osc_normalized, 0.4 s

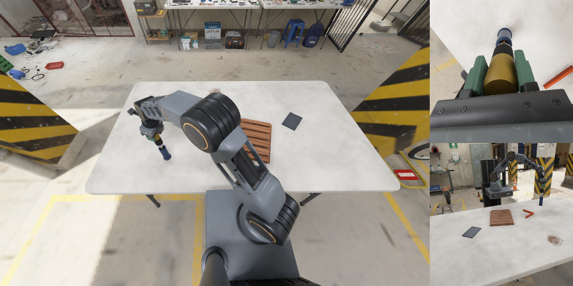R 429 444 224, 7 24 -97, 96 -29 0, 37. Base. Camera 11 165 773, 55 -2 -83, -3 -100 0

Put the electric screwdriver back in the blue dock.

[-0.004, 0.000, -0.116, 0.000, 0.000, 0.000, 0.41, 0.000, 0.000, 0.000]
